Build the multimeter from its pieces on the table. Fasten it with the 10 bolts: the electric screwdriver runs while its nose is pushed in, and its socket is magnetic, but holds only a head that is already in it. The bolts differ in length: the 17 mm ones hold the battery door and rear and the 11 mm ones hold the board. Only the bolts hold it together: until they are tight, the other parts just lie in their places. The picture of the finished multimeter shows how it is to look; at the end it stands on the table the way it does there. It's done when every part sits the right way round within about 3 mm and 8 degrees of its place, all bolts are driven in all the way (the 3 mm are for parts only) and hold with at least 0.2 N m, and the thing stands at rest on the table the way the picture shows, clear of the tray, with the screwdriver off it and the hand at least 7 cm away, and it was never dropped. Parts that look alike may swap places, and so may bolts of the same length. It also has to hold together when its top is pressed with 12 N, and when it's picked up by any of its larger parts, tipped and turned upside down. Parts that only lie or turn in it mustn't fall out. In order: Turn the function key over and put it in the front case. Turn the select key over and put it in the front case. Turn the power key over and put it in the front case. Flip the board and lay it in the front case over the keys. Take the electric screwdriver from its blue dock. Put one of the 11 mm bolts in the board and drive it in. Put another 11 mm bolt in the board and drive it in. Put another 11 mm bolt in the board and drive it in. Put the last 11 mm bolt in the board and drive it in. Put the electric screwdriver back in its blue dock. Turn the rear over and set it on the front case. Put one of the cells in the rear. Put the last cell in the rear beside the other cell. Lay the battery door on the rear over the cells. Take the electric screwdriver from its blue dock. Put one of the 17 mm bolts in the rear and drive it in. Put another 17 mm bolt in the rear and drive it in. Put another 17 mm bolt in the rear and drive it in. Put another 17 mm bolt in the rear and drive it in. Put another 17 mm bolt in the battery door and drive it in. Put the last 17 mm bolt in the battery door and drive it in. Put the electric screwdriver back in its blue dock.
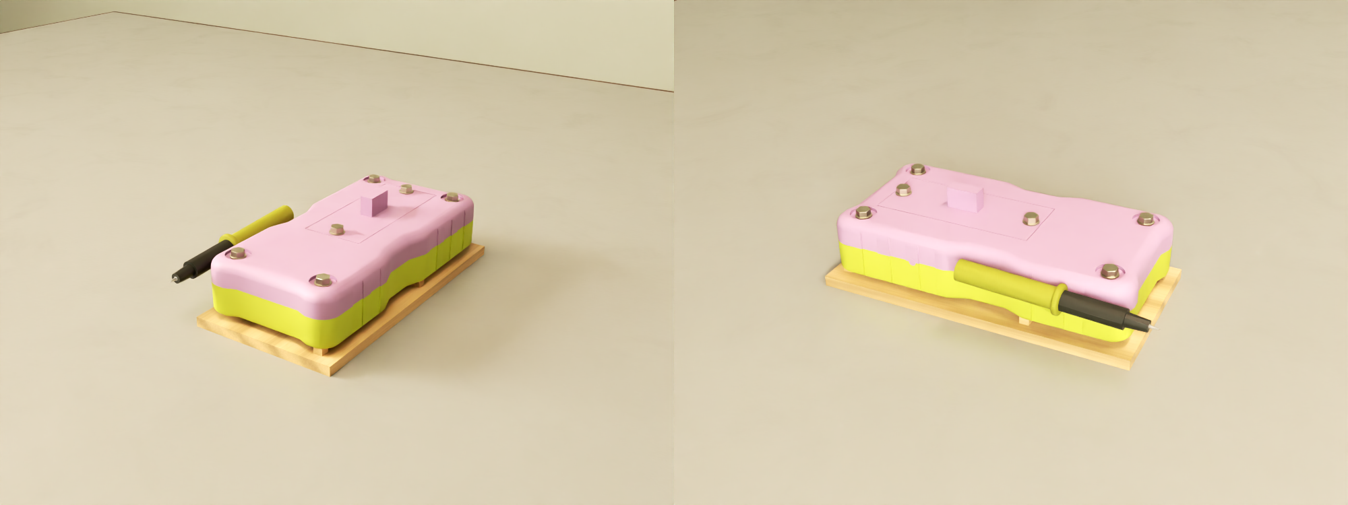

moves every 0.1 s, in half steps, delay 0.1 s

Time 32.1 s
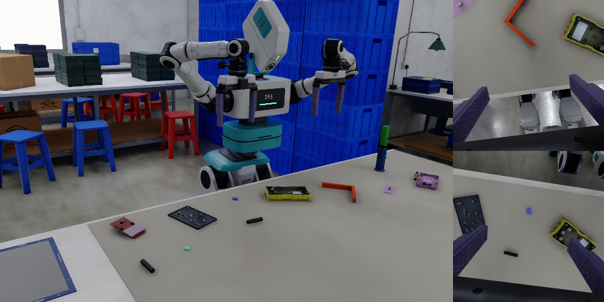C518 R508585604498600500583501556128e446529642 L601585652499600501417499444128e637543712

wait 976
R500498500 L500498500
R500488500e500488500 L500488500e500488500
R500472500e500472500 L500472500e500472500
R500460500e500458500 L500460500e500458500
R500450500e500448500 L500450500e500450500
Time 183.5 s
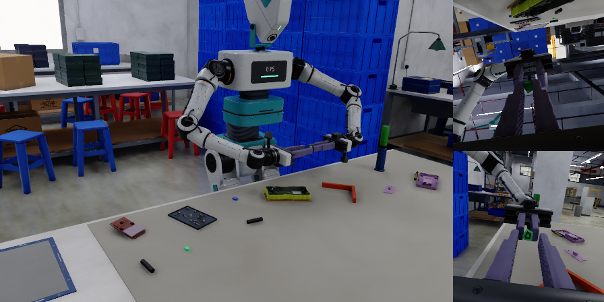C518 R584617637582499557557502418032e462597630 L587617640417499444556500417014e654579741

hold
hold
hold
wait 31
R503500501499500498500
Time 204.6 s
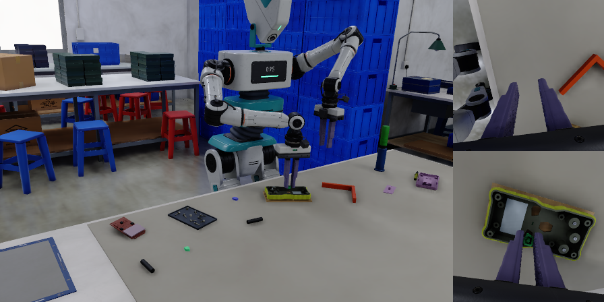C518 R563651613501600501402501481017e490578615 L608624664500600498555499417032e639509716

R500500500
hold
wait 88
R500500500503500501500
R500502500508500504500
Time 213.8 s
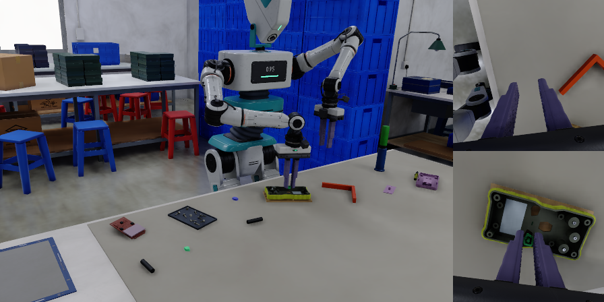C518 R563651612500600501402500481017e490578615 L608624664499600498555499417032e639510716

R499504498513502506500
R500508500515502507500
R501512502511500507500
R501514502
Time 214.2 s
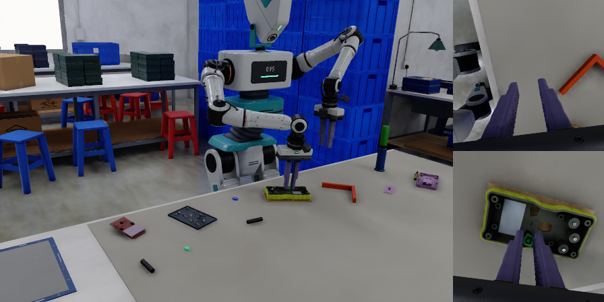C518 R563652612497599509402498482017e493578615 L608624664499600498555499417032e639510716

R499514503
R498512501
R499508498
R502504499
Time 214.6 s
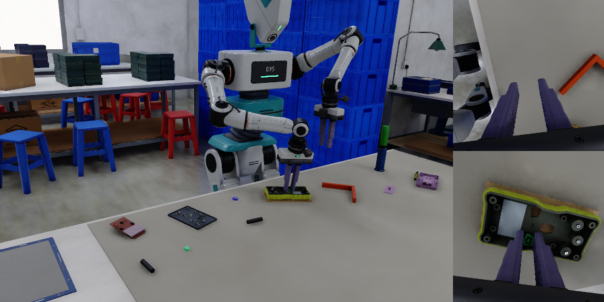C518 R563655613495599511402497482017e494579616 L608624664499600498555499417032e639509716

R504502499
hold
R501500497
R501500497497500499500
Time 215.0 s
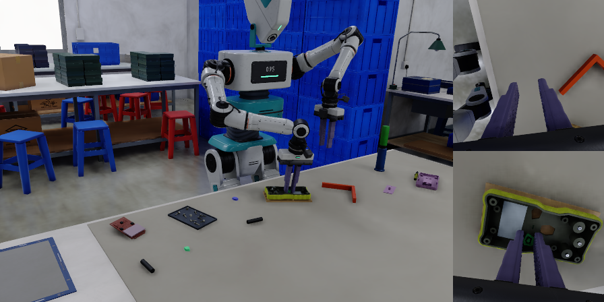C518 R563655612495599511402497482017e495579616 L608624664499600498555499417032e639510716

R499500498492500495500
R497502499486500492500
R497502499486500492500
R500502500489500493500
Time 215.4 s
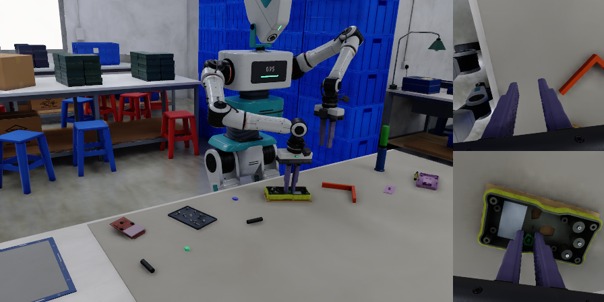C518 R563655612498600505402499482017e492579616 L608624664499600498555499417032e639510716

R500502500492500496500
R500502500
hold
hold
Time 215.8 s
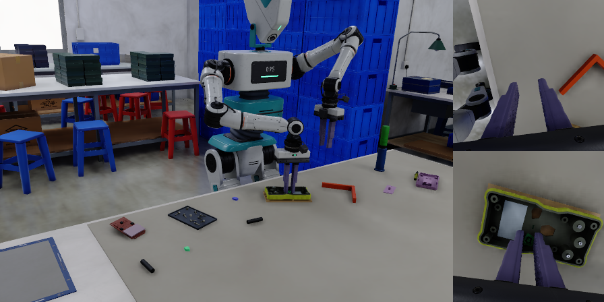C518 R563656612501600499402501482017e490580616 L608624664499600498555499417032e639510716

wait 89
R500500500499500498507
hold
hold
hold
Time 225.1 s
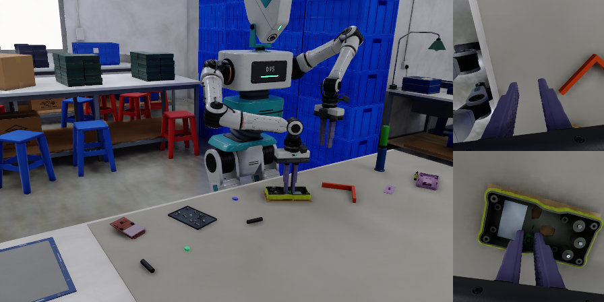C518 R563656612502600499402502482017e489580616 L608624664499600498555499417032e639510716

hold
hold
R500498500
R500490500
R498478501
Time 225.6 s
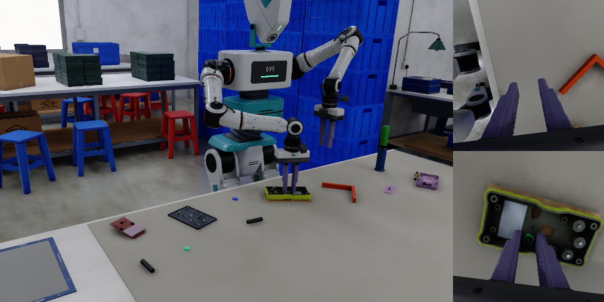C518 R563656612502600499402502482024e489580616 L608624664499600498555499417032e639510716

R498468501
R500466500
R500472500
R501484502
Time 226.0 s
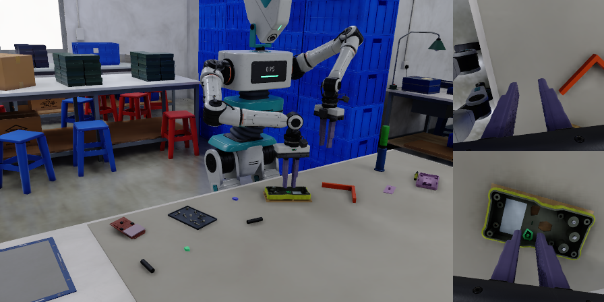C518 R563650612502600499402502482024e488577615 L608624664499600498555499417032e639510716

R500494500
hold
R500500500
hold
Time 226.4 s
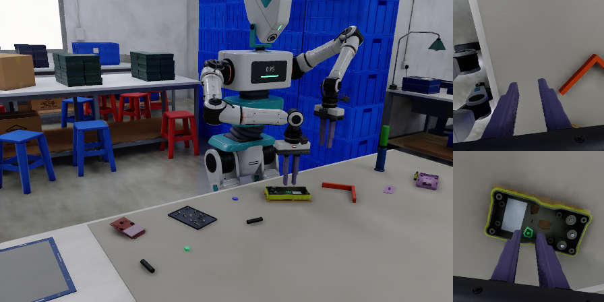C518 R563647612502600499402502482024e488577614 L608624664499600498555499417032e639510716

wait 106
R500498500
R500486500
R500474500
R500480500
hold
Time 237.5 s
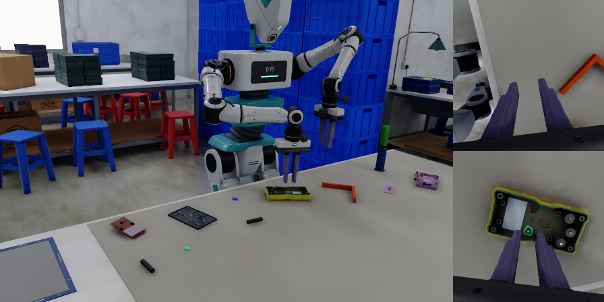C518 R563645612502600499402502482024e488575614 L608624664499600498555499417032e639510716

hold
hold
R500500500
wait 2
R497500499 L499500498 B500500497
R493500498500502500500 L496500495500502500500 B500500490
R483500496500506500500 L489500489500504500500 B500500482
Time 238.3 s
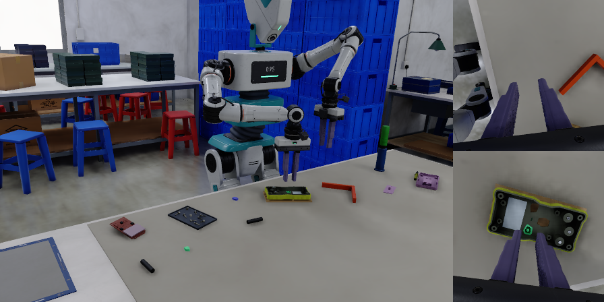C518 R562644612502600499402502482024e488575614 L607624664499600498555499417032e639510716

R476500492500506500500 L485500482500506500500 B500500473
R471500491500506500500 L484500480500506500500 B500500465
R469500492502508499500 L482500481500506500500 B500500458
R473500495502508499500 L481500484500506500500 B500500452
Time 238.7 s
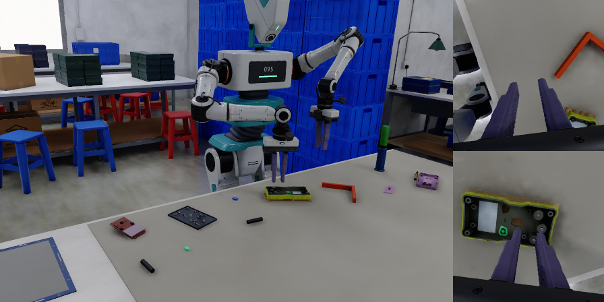C518 R548644609502600499400502494024e474575617 L599624655499600499545499411032e636511704

R473500497500506500500 L482500485500506500500 B500500445
R474502499501506502500 L484500485500506500500 B500500439
R476502498501506502500 L482500487500506500500 B500500434
R477500500500504500500 L484500491500506500500 B500500429
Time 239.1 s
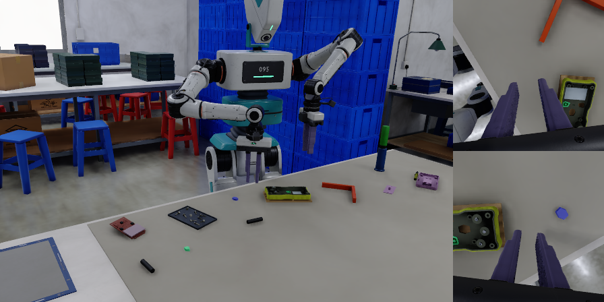C518 R521644607502600499401502516024e451574629 L581624641499600499525499403032e627512683

R480500503500504500500 L486500492500506500500 B500500425
R484500504500504500500 L487500494 B500500423
R488500502 L488500496500502500500 B500500421
R490500502500502500500 L490500497498502501500 B500500419
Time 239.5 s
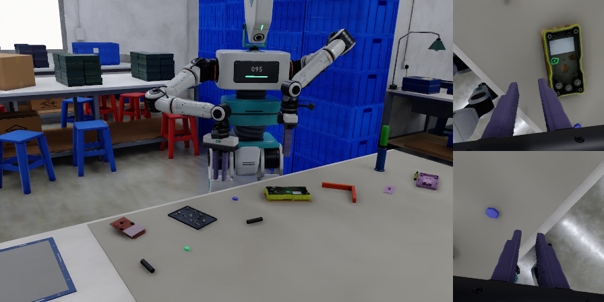C518 R489644613501600498409502541024e426574651 L556624630499600500499500400032e611513660

R493500503e494492502 L493500498498502501500 B500500419
B500500419
B500500421
R502500499 L503500501 B500500423
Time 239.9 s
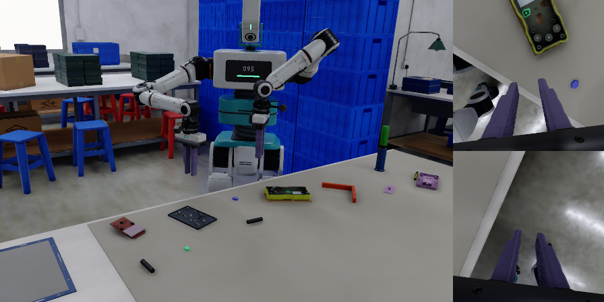C518 R460644626501600498423502563024e408573680 L528624626499600500473499404032e590513641

R505500496 L506498500 B500500426
R507500495 L508498499500498500500 B500500429
R510500492500498500500 L510500498500496500500 B500500434
R511500489500496500500 L514500497500496500500 B500500439
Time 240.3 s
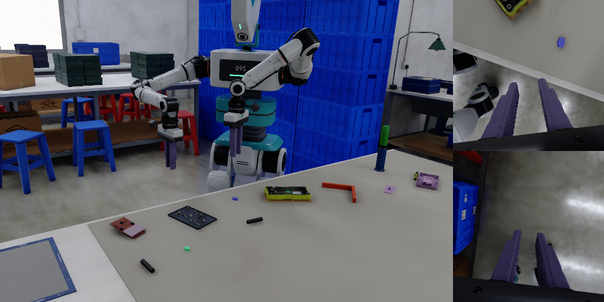C518 R439644644501600498439502579024e400573707 L505624628499600500452499412032e568513629

R512500487501494502500 L516500496500496500500 B500500445
R513500484501494502500 L518500496500496500500 B500500452
R516500481500494500500 L519500495500494500500 B500500459
R516500479500494500500 L521500492500494500500 B500500466
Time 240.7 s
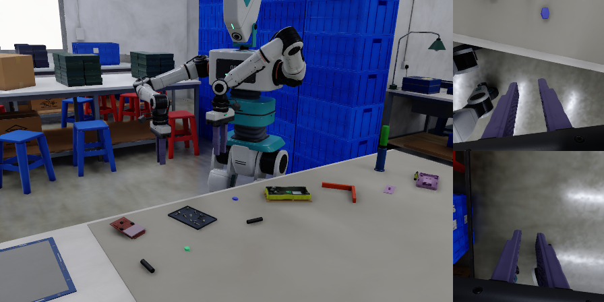C518 R427644657500600498450501587024e400574725 L491624632499600500440499420032e553512623

R518498479500494500500 L522500492500494500500 B500500474
R517498477500494500500 L524500491501494502500 B500500482
R519500476500494500500 L524500491501492502500 B500500490
R519500476500494500500 L525502493500492500500 B503500497
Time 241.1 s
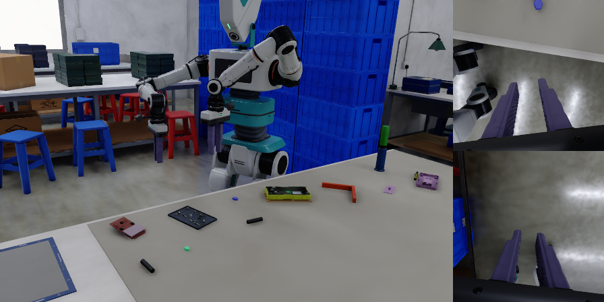C518 R425644660500600498454502589024e401574731 L487624633498600500437499422032e549511620

R516500479500494500500 L521500492499494498500 B512500500
R511502483500494500500 L514500493500496500500 B526500500
L506502493 B540500500
R500502496 B551500500
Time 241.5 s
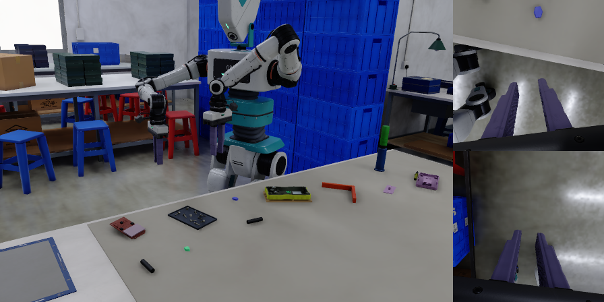C518 R425643652500600498450502587024e400574722 L489623628498600500441498420032e549510615

R499502498 L502502499 B557500500
B559500500
B557500500
B551500500
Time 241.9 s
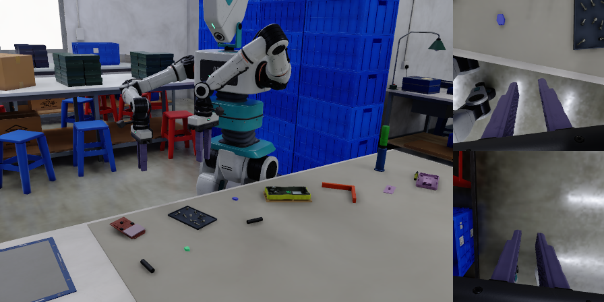C518 R410644632500600498450502586024e386575702 L475624608498600500441499419032e535510595

B541500499
B528500499
L501498502 B514500500
R503496501 B503500503
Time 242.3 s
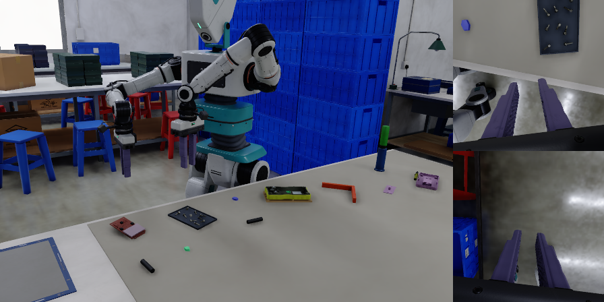C518 R399644617500600499450501587024e375575687 L463624592498600500441499420032e524510580

R505496496498498501500 L507498502500498500500 B499500508
R510498488498496501500 L514500497500496500500 B499500516
R515502482500494500500 L519500493500494500500 B500500525
R519502478500494500500 L523500494500494500500 B500500533
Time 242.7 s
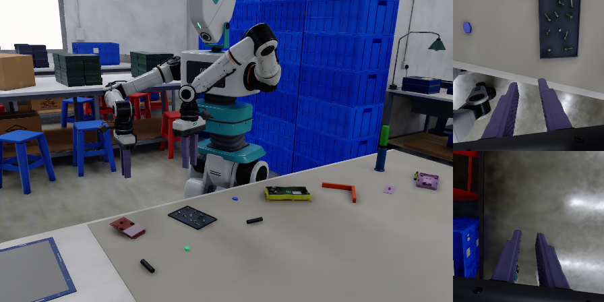C518 R402644613500600498447502584024e375575683 L467624591498600500444499417032e527510580

R521498477500494500500 L525500493500494500500 B500500540
R522498479501492502500 L526500495500492500500 B501500547
R521500482501492502500 L524500495500492500500 B501500554
R520500484500494500500 L523500498500494500500 B500500560
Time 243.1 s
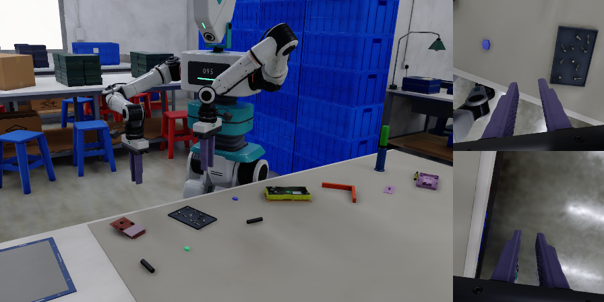C518 R417644597500600498433502574024e381575663 L484624587498600500459499409032e545510584

R520500486499496498500 L522500501500496500500 B500500565
R519500489498496501500 L520500501500494500500 B500500569
R518500491498494501500 L515500501 B500500573
R514500493 L514500503499496498500 B500500577
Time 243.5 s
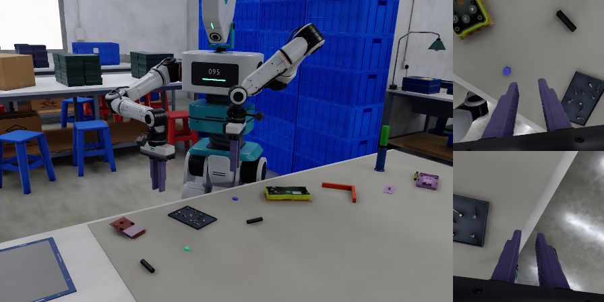C518 R441644581501600498417502556024e393575637 L510624587498600500482499402032e570509597

R515498494500496500500 L514500503499496498500e502492506 B500500580
R511500496 L510500503 B500500581
R507500497 L505500502500498500500 B500500581
L503500503 B500500581
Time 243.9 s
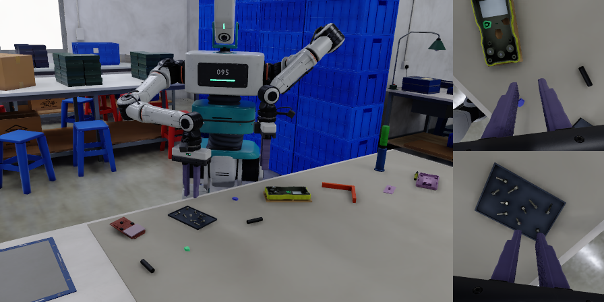C518 R473644570501600499405501531024e412575612 L537624594499600499509499400032e591508619

B500500580
L500500500 B500500578
R496500501 L497500497 B500500576
R492500501 L494500496500502500500 B500500573
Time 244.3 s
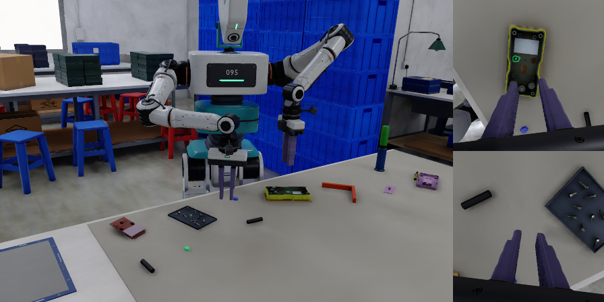C518 R504644567501600499400501507024e435575594 L560624607499600499534499406032e607508644

R489500498499502498500 L493500494500504500500 B500500568
R486500497499504498500 L490500491500504500500 B500500563
R482500496500504500500 L489498489500504500500 B500500557
R481500494500504500500 L489498487500504500500 B500500551
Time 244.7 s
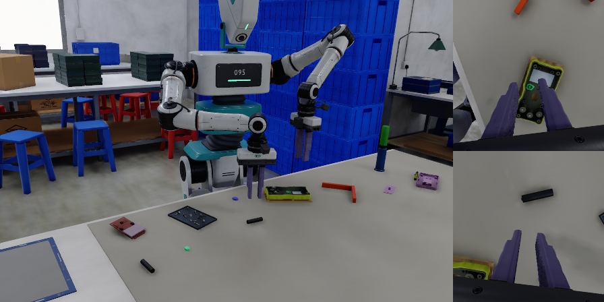C518 R528644571502600499401502487024e454575582 L575624620499600498551499414032e613509667

R479500495500506500500 L488500485500506500500 B500500545
R478500493500506500500 L487502483502506499500 B500500538
R476500492500506500500 L487500481502506499500 B500500530
R472500489500506500500 L486500480500506500500 B500500522
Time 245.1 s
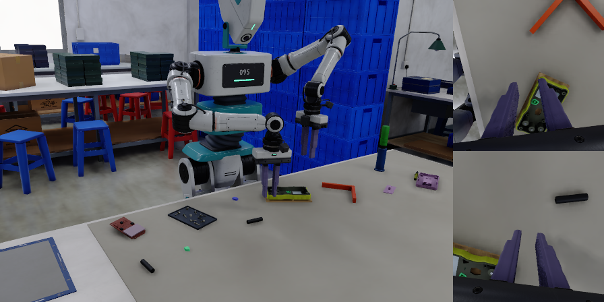C518 R540644575502600499403502477024e465575576 L582624629499600499560500420032e614509680

R472500489500506500500 L484500480500506500500 B500500514
R472500489500508500500 L483500478500508500500
R472500489502508499500 L486500480500508500500 B507500501
R478500491 L489500483 B517500500
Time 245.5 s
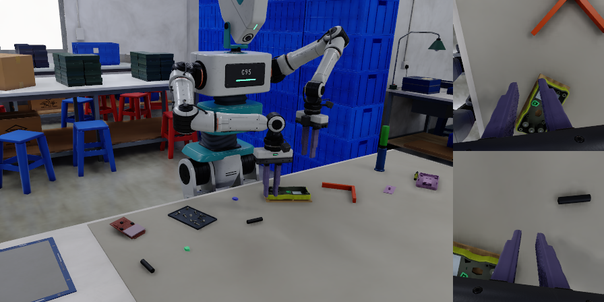C518 R539644575502600499402502478024e465575574 L582624628499600499559500419032e613510681

R489502493501502502500 L495502487500502500500 B521500500
R497504497501502502500 L498502494500502500500 B514500500
R496500500 L498498501
hold
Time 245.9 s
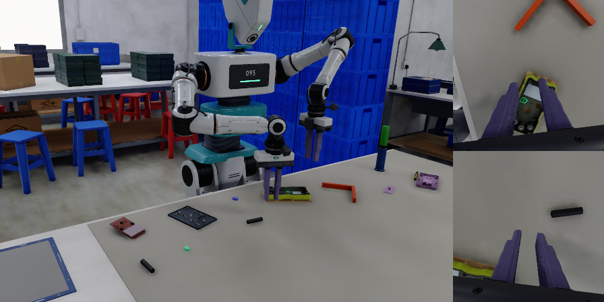C518 R540644567502600500402502481024e466575568 L584624620499600499557500418032e616511673

hold
hold
hold
hold
